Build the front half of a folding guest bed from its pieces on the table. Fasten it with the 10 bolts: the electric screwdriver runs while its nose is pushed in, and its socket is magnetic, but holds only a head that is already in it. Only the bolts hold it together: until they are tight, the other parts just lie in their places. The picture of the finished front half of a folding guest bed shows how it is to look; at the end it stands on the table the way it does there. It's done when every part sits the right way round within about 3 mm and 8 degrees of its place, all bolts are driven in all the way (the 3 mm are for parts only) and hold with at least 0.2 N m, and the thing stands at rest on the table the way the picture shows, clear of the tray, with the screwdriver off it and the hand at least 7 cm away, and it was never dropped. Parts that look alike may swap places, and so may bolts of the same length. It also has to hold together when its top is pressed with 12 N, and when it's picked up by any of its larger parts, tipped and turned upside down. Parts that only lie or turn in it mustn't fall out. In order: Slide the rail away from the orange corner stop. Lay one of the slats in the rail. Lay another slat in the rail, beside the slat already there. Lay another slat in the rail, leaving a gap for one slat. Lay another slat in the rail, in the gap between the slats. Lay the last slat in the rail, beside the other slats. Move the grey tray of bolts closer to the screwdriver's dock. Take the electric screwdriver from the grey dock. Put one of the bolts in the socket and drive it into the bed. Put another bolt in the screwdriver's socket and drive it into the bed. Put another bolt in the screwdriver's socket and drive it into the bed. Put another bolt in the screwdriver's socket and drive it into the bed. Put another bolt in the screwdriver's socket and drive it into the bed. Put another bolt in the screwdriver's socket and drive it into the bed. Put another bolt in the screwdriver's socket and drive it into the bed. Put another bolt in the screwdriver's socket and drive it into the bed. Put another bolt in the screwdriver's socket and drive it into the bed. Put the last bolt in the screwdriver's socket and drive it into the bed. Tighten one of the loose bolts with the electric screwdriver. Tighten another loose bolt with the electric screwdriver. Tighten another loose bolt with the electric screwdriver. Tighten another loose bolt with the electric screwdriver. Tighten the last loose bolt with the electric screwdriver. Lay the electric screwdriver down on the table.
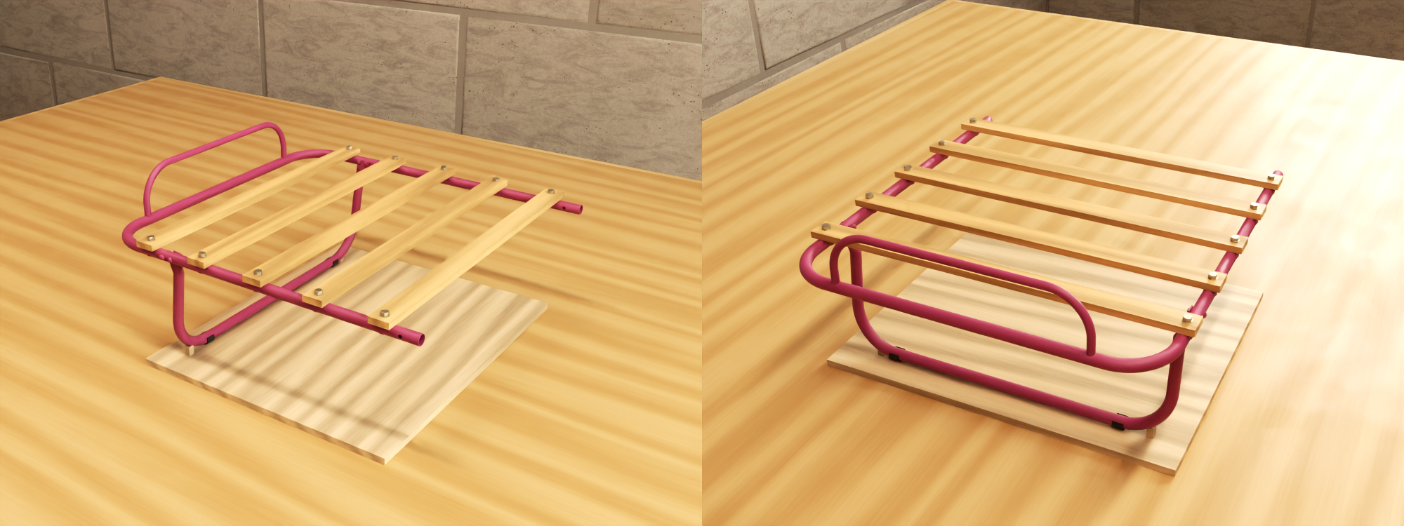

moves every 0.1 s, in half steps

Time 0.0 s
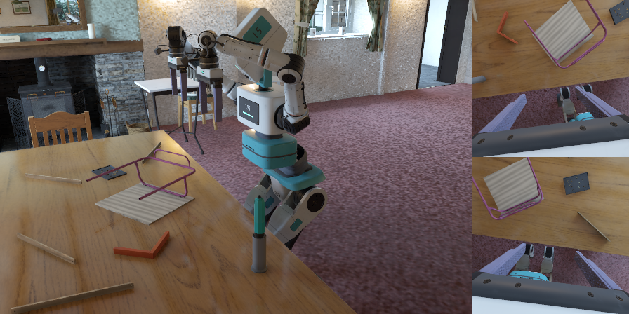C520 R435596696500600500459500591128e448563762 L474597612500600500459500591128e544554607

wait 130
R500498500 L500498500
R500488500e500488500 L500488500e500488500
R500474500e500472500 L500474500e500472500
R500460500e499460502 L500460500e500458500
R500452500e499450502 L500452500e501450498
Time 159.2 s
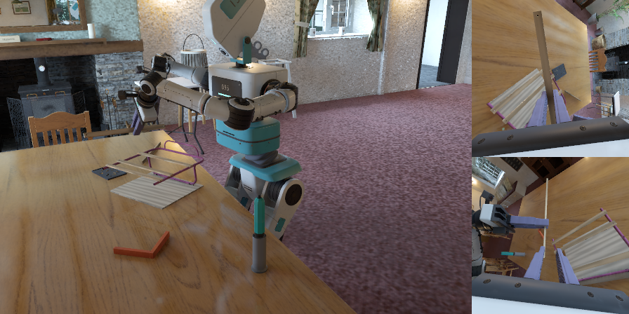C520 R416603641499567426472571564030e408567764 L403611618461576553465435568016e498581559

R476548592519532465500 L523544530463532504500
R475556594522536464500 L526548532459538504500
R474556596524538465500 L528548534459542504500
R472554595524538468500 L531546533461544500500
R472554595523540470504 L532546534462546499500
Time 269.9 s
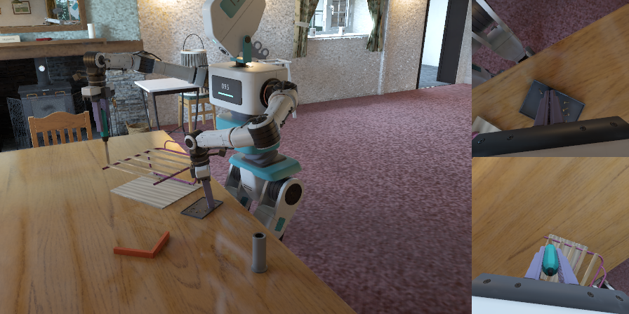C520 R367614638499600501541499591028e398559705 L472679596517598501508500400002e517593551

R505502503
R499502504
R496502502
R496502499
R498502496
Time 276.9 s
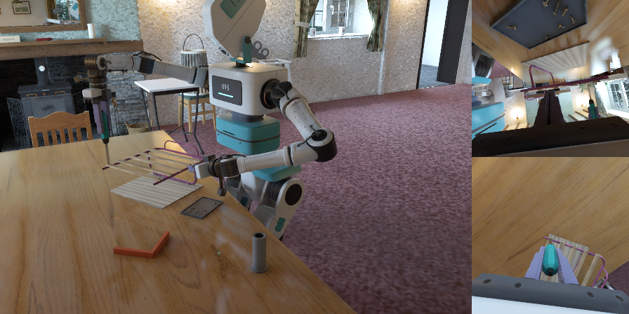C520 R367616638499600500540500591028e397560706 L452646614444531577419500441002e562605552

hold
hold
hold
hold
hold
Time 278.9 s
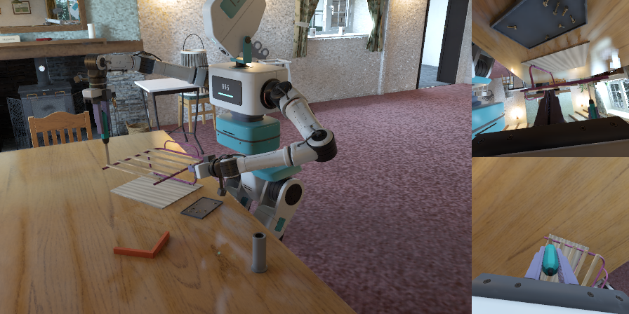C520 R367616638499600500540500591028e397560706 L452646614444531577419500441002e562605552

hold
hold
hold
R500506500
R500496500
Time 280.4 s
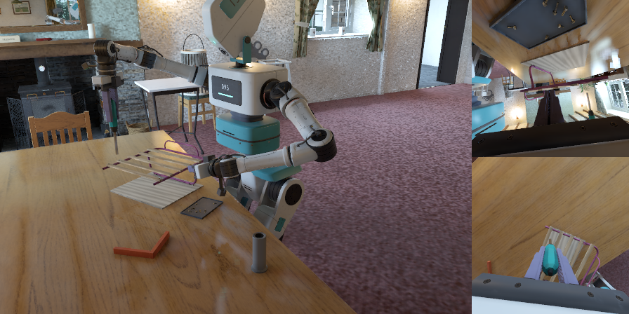C520 R380604634499600500536500593028e400554705 L452647614444531577419500441002e562605552

R602492475
R600494474499502497500e511484488
R600494471499502497500
R601492469
R601490469
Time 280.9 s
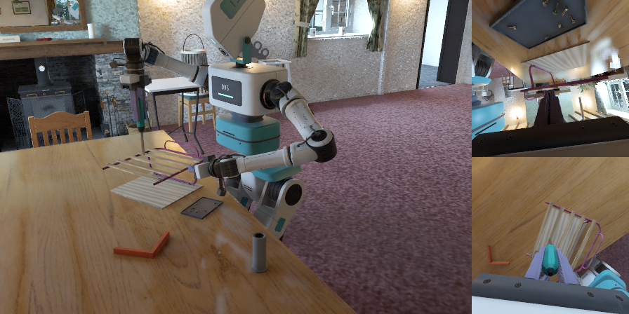C520 R408602626499600500538500593028e403550701 L452647614444531577419500441002e562605552

R598492470501502498500
R598492470
R598492470498502499500e530476460
R598490470
R598490472
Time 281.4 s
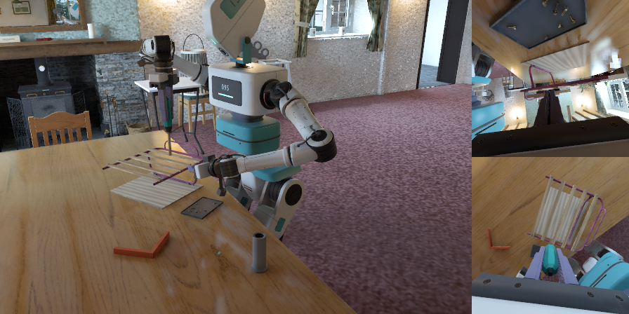C520 R436600618499600500539500592028e410544690 L452647614444531577419500441002e562605552

R591492477500502500500
R577496480
R553506485
R524520492
R506522499
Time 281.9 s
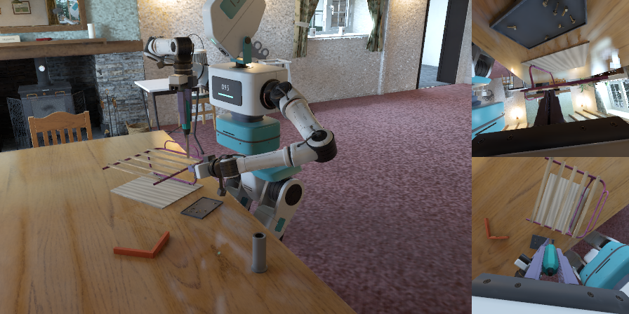C520 R450602614499600500540500592028e417542681 L452647614444531577419500441002e562605552

hold
R500500500
hold
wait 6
R503502499
R507510500
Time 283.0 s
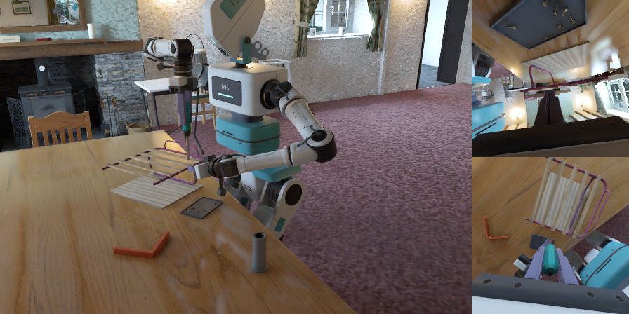C520 R451603614500600500540500592028e417543681 L452647614444531577419500441002e562605552

R508514498
R506512499
R503510499
R502506501 L500498500
R502504501
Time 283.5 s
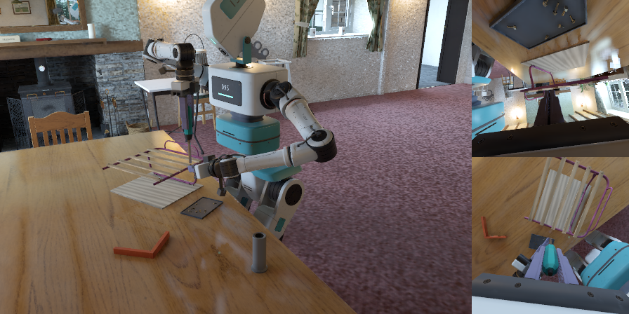C520 R452607614499600500540500592028e416544680 L452646614444531577419500441002e562605552

R500502500
R500502500
R500502500
R500504500
R500506500
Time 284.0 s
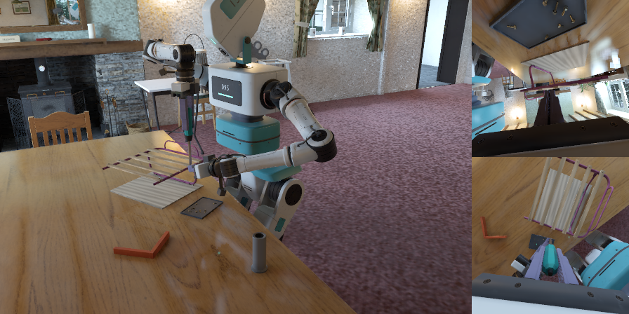C520 R452608614499600500540500592028e416545680 L452646614444531577419500441002e562605552

R500508500
R499510502
R499512502
R499512502
R499512502
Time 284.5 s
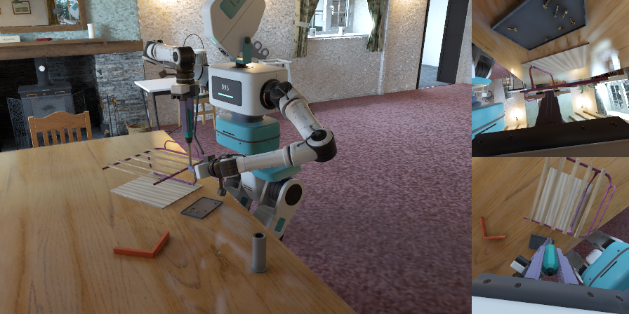C520 R452610614499600500540501592028e415545680 L452647614444532576419500441000e562605552

R500508500501500498500
R500504500
R503498499
R503494499
hold
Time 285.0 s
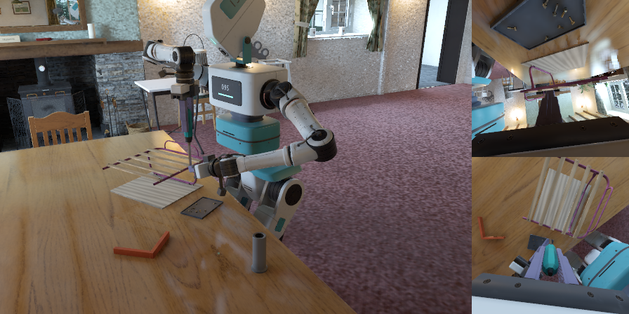C520 R452609614500600502540499592028e416545679 L452647614444532576419500441000e562605552

R502500497 L501500503
R500498500500500500500 L500500500500500500500
hold
hold
hold
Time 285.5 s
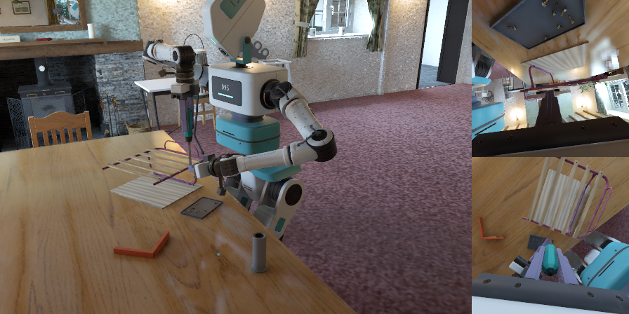C520 R452609614499600502540499592028e416545679 L452646614444532576419500441000e562605552

hold
hold
hold
L500500500500500500514
L500500500500500500512
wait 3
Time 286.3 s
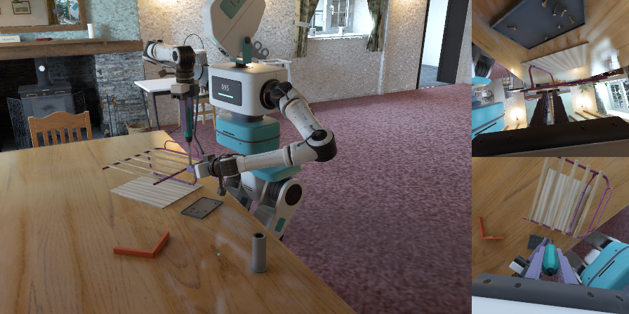C520 R452609614500600502540499592028e416545679 L452646614444532576419500441012e562605552

R497484501 L508496488
R492466502 L518490474497500501500
R464470493 L517496471482506509500
R432488483497500501500 L510506478463512519500
R418504478 L501514484453518523500
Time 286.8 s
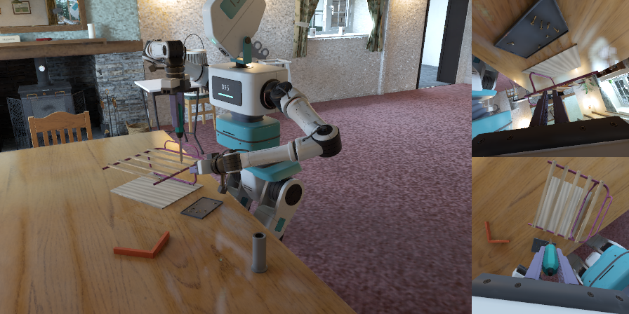C520 R441604612500600501540500592028e415545681 L455646608445541573417481447012e565601552

R421510481 L496518488447522525500
R450518485 L493520488447526525500
R478524493 L495518487447528525500
R495518497 L495518487447530522500
R500506500498500499500 L493518488448532520500
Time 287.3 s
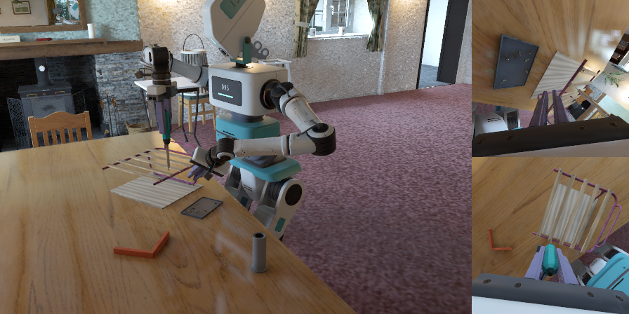C520 R432609609500600500540500592028e412550681 L453652604451563560417445490012e561599550

L493518488449534518500
L496520488450538517503
L496518488451540515500e465492491
L496516488452540513500
L496516488452542511500
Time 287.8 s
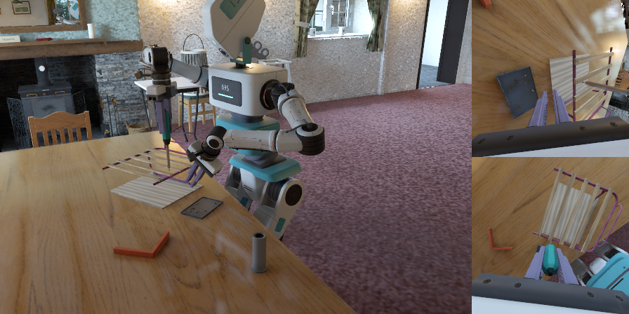C520 R432609609500600500540500592028e412550682 L452657601459581543434442547015e552598548

L496518488453544509495
L495518487455546506500
L495516487456548504500
L495516487458550501500
L496516488460550499500
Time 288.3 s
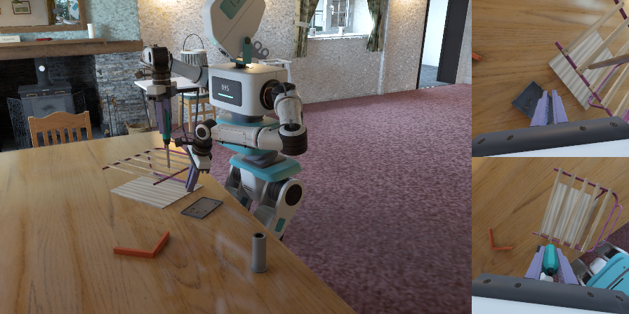C520 R432609609500600500540500592028e412550682 L451662597471593522470469590010e539598547

L496514488461550497500
L496514488463550494500
L495520489467546492500
L497528491473540494500
L500532493483524496500
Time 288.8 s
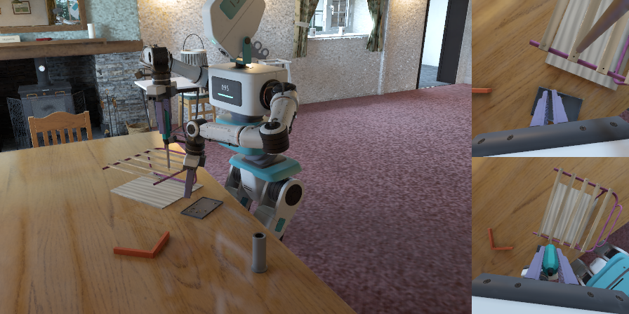C520 R432609609500600500540500592028e412550682 L450668594481598503511499599010e525597549

L501532496494508498500
L500522500
L501508503500500500500
hold
hold
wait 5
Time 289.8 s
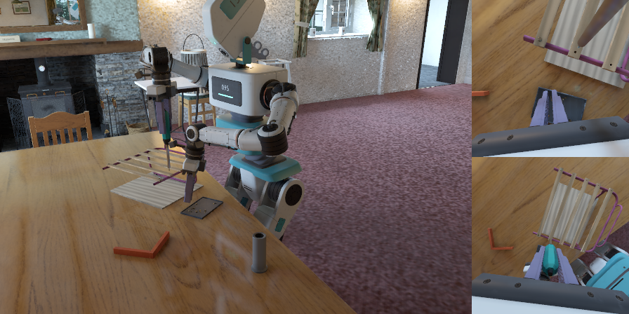C520 R432609609500600500540500592028e412550682 L450671594482598502512500599010e524599549

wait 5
R503506499
R504512498
R504512498
R501508498
R500504500
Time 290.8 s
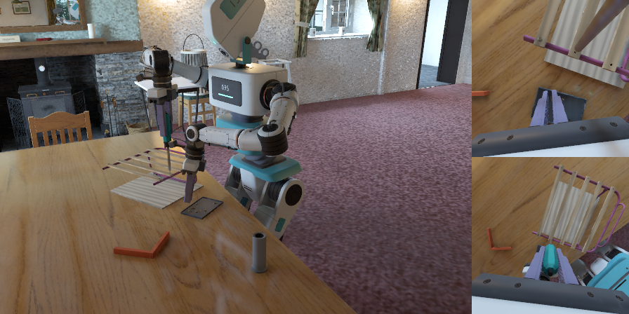C520 R433612609500600500540500592028e411551681 L450671594482598502512500599010e524599549

hold
R502500501
R502502501
R500504500
R498504499
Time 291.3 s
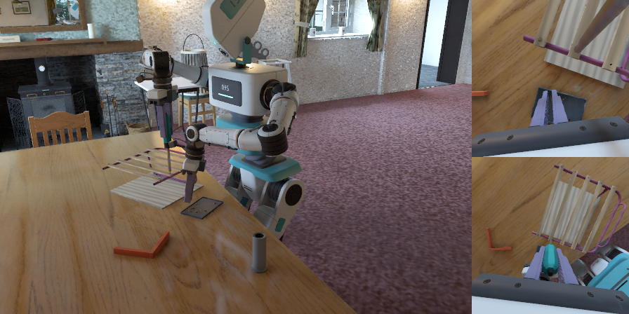C520 R433613609500600500540500592028e411552681 L450671594482598502512500599010e524599549

hold
hold
hold
hold
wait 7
R502504501 L506512499
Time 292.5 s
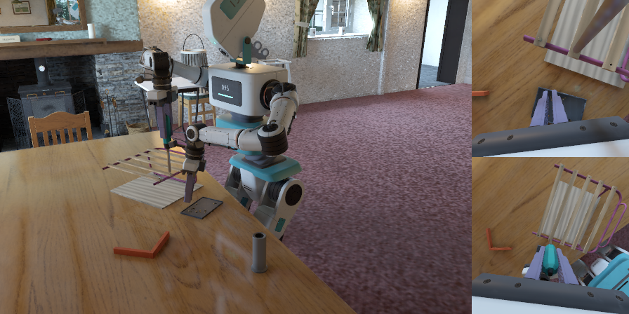C520 R433613609500600500540500592028e411552681 L450672594481598502512500599010e524599549

R502508501 L511526498500502500500
R498506499 L510528500
R495502497 L504524501
R499502497 L503522499
R507502497 L501518498500502500490
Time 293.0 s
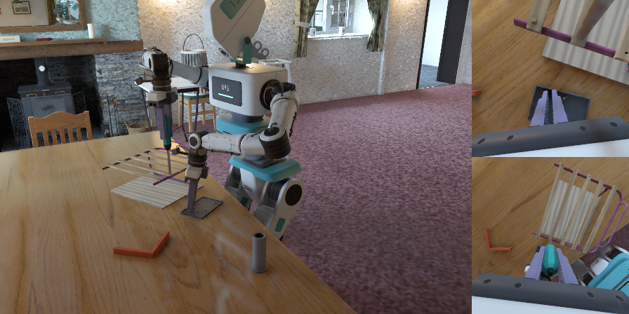C520 R433614609501600500540499592028e411553681 L452679594482598502513500599010e526602550

R508502503 L498510499
R503502507 L500504500500500500500
R497502505
R493502500 L499502497
R496504495
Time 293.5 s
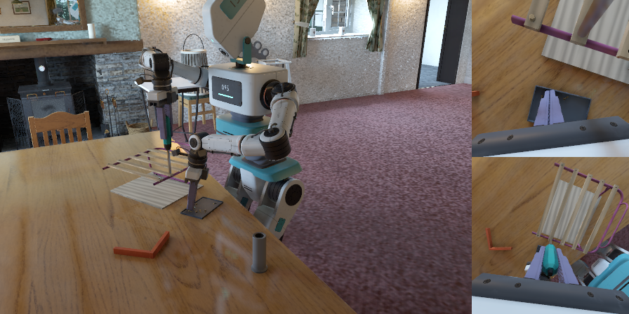C520 R432614609501600499540500592028e410552682 L452679594482598503514500599001e526602550

R502504494e508494491
R506502499
R505502503
R501504506
R495504504
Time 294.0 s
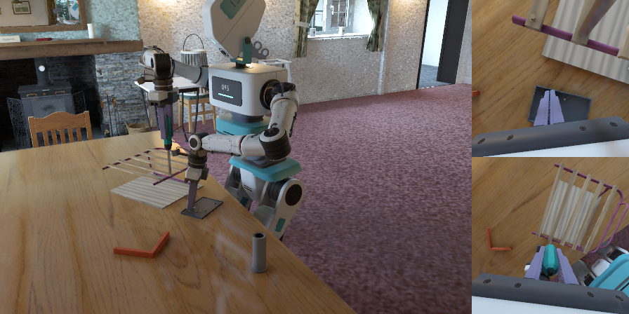C520 R433614609500600499540501592028e411551682 L452679594482598502514500599002e526602550

R494504498
R499502494
R502502497
R504502501
hold
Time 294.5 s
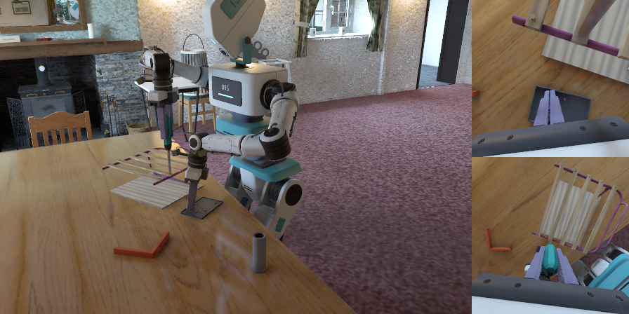C520 R433614609500600500540500592028e411551681 L452679594482598502514500599002e526602550

R499502502
hold
hold
R500502500
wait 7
R500508500
